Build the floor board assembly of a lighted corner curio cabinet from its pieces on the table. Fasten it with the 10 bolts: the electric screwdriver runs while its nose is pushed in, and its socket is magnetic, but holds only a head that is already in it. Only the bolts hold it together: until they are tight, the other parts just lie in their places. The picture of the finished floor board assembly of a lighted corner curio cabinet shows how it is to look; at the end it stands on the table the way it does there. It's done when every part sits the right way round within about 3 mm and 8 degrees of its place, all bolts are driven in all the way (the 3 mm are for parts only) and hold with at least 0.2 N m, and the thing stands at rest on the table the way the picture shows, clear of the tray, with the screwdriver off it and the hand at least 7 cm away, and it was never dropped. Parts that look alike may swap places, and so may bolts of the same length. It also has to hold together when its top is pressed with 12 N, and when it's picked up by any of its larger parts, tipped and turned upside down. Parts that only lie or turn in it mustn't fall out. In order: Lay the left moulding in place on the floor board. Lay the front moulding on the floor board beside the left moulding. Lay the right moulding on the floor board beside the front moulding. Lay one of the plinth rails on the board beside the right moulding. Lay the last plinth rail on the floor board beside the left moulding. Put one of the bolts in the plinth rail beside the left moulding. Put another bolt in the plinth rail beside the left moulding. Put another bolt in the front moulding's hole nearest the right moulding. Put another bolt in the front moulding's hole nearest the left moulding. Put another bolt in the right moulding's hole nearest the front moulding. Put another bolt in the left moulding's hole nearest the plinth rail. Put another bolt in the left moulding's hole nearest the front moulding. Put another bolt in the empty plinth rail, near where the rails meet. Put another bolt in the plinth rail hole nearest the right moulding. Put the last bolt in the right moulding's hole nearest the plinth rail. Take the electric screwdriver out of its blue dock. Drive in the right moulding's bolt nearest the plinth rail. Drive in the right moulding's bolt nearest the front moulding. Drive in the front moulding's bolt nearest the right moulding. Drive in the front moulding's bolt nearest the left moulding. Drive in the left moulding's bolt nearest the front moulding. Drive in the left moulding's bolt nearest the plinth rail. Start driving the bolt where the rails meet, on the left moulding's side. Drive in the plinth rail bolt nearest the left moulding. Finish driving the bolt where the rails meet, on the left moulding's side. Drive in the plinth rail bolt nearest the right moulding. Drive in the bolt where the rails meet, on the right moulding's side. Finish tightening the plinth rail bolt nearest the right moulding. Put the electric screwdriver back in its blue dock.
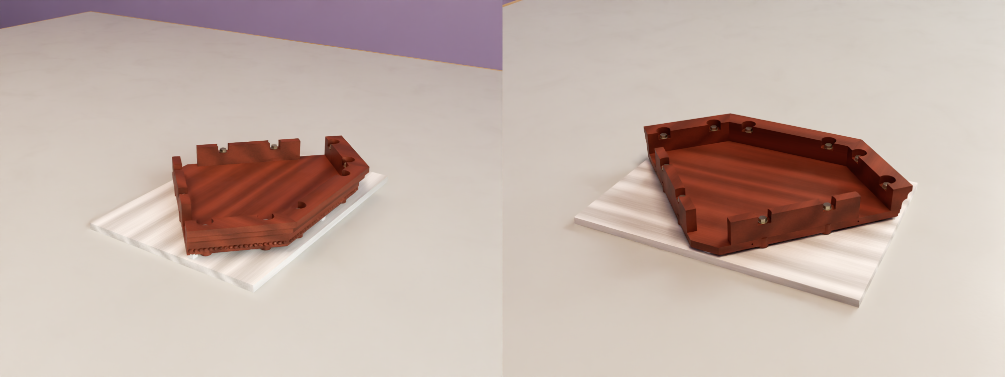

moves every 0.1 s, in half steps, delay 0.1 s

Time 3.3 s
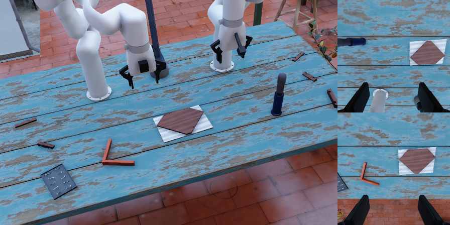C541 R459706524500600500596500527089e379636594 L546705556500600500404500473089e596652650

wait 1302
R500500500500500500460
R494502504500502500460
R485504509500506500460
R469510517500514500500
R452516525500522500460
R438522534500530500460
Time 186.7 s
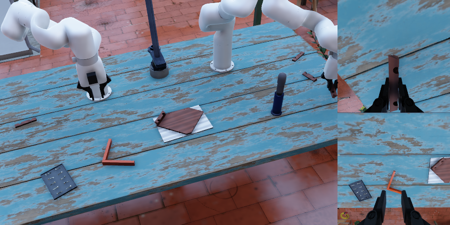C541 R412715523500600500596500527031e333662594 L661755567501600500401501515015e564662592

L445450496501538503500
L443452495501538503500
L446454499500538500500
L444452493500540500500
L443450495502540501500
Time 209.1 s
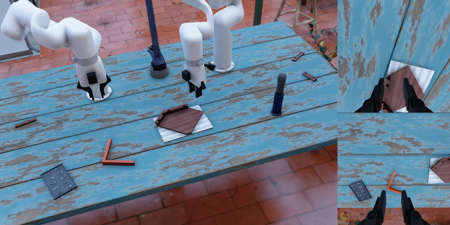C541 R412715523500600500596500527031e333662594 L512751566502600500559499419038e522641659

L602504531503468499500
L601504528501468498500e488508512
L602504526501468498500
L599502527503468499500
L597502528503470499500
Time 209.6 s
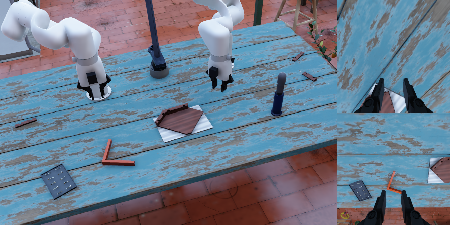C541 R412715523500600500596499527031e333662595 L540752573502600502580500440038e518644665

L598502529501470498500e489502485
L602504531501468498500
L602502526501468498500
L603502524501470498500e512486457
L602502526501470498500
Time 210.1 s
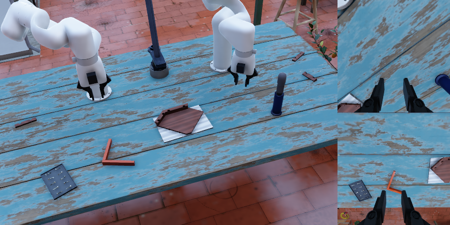C541 R412715523500600500596500527031e333662595 L563753579501600503593500463038e515644659

L603502529498470499500
L601500528498470499500
L603500529501470498500e549480456
L599500527501472498500
L601502528499472497500
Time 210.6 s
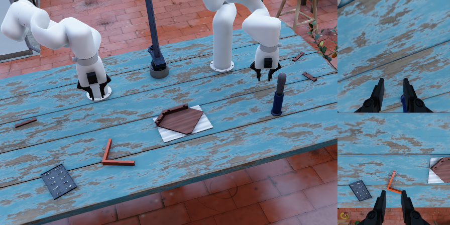C541 R412715523500600500596500527031e333662595 L592753587500600503600501492038e524639646

L602500526499470497500
L602500526499470497500
L603500524499472497500
L601502524500472500500
L603502523499472497500
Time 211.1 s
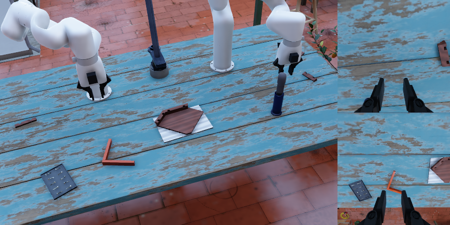C541 R412715523500600500596500527031e333662595 L619754595499600502598500519038e543636639

L603502523499472497500
L603500523499474497500
L603502524499474497500e586516522
L589510527498476499500
L568520520500482500500
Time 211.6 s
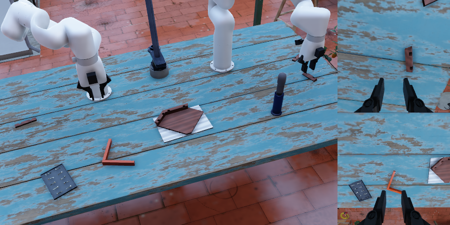C541 R412715523500600500596499527031e333662595 L647754601500600501590500543038e567638643

L552524516501486498500
L529526504499492497500
L511522500e517508496
L500516500
L497506497
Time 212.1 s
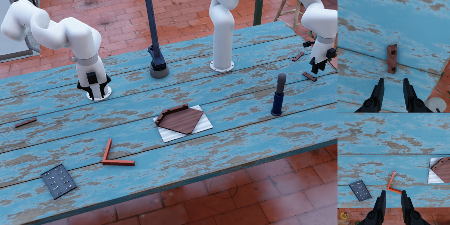C541 R412715523500600500596500527031e333662595 L658760605500600500585500553038e580642645

hold
hold
hold
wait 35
L500502500
L500504500
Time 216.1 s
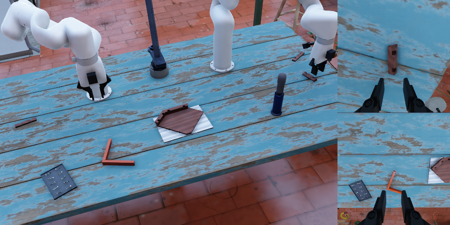C541 R412715523500600500596500527031e333662594 L658761605500600500585500553038e580642645

L498510499
L496518498
L496526498
L498526499
L500522500
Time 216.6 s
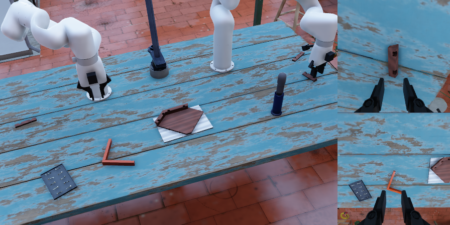C541 R412715523500600500596500527031e333662595 L657764604500600500585500553038e582643645

L500516500
L498512499
hold
hold
hold
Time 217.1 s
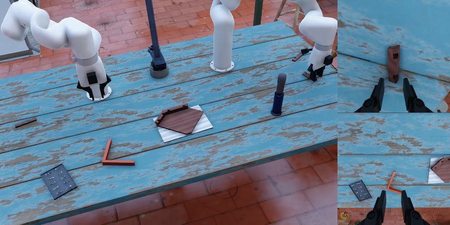C541 R412715523500600500596500527031e333662595 L657768604500600500585500553038e584644645

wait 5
L502502501
L502504501
L500508500
L498510499
L497510501
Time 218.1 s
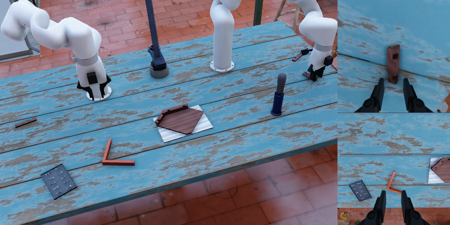C541 R412715523500600500596500527031e333662595 L657769604500600500585500553038e585645645

L499510502
L500510500
L500512500
L502510501
L502510501
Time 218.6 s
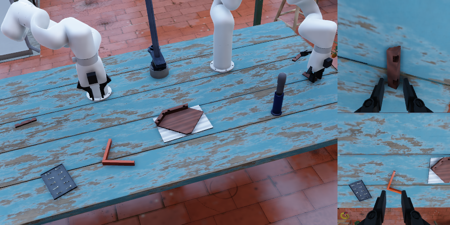C541 R412715523500600500596500527031e333662595 L657772604500600500585500553038e587646645

L503506499
L501506498
L500506500
L497508501
L500500500
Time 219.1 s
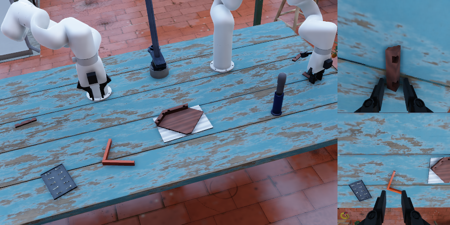C541 R412715523500600500596500527031e333662594 L657773604500600500585500553038e588647646

hold
hold
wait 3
L497500501500500500462
hold
hold
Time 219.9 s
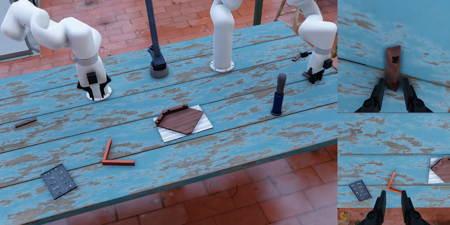C541 R412715523500600500596500527031e333662594 L657773604500600500585500553038e588647646

hold
hold
hold
hold
hold
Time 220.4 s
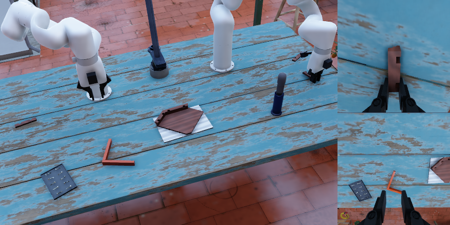C541 R412715523500600500596500527031e333662595 L657773604500600500585500553018e588646646

hold
hold
L502502501500500500500
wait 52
R502500501 L500496500
R507500503501502498500 L500490500
R515498506500502496500 L500476500
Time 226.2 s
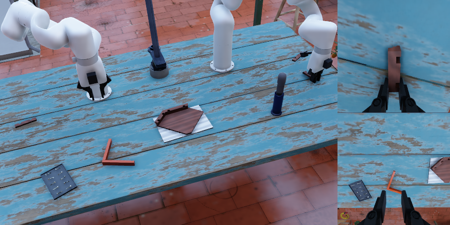C541 R412715523501600500596499526031e333662594 L657773604500600500585500553018e588646646

R523498508501504494500 L496462500500498500500
R531498509500504489500 L485454504502494501500
R534498512500504489500 L466454507506490502500
R536496513501506487500 L445458507509482504500
R538496512501506487500 L426466510512474503500
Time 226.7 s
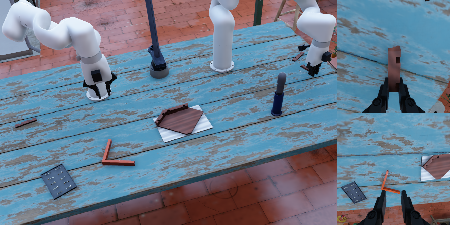C541 R419714526508600500597492523031e333662594 L652762605499600503582499557018e579642645

R537496511501506487500 L415476511514470504500
R537498511501506487500 L410478512515468504500
R535496510501506487500 L407478510515468504500
R535496510501506487500 L402478510515468504500e411492484
R537496511501506487500 L402482510515466504500
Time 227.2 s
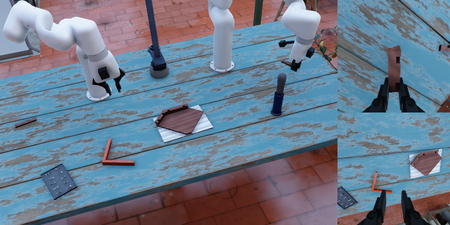C541 R429713529519598501597481517031e333662593 L629756608495599515563492577018e557636640

R536498513500506489500e495508491 L404482511515466504500
R535496510500506489500 L405482509515466504500
R537494509501506487500 L405480509515466504500e417512501
R537496509501506487500 L406480506515466506500
R537498511499504487500 L407480499515466506500
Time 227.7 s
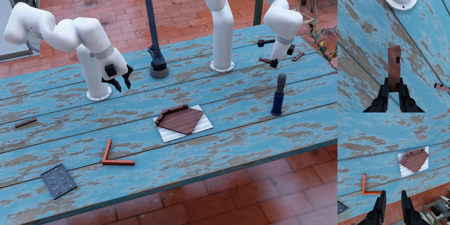C541 R439712531529596500595471511031e333663591 L604751611486596525536481591018e533637639

R537496511499506487500 L411480490515468506500e446516509
R537496511501506487500 L416480484515468504500
R536496513501506487500 L420480479515466506500
R537496511501506487500 L420480474515466506500e477510508
R537494511501506487500 L423478471515466506500
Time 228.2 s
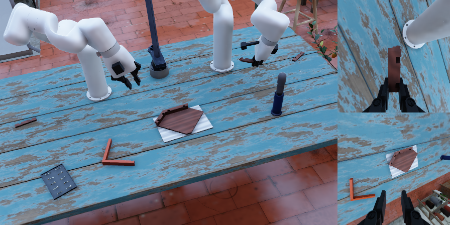C541 R448711535539592499592461506031e333663590 L581746608475591532508469595018e517643641

R537498511500506489500 L424476470515466504500e483508508
R535498510499506487500 L424476470515468504500
R536498513499504487500 L425480472515468506500
R534498512501506487500 L426480470513466506500e489506506
R534496512501506487500 L424480470515466506500
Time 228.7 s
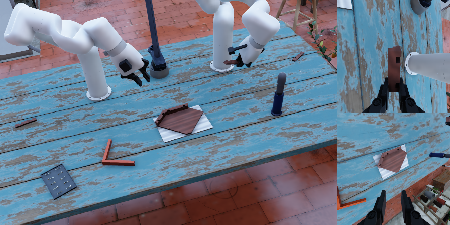C541 R458710538548587497587452502031e334663588 L561741601462586535481456588018e511646643

R532496512501506487500 L425478466515468506500
R532496512500506489500 L426478460515466506500e492504503
R535496510501506487500 L427478451514466504500
R537494511499506487500 L435478444514466504500e508496492
R536498513501506487500 L438476436515466506500
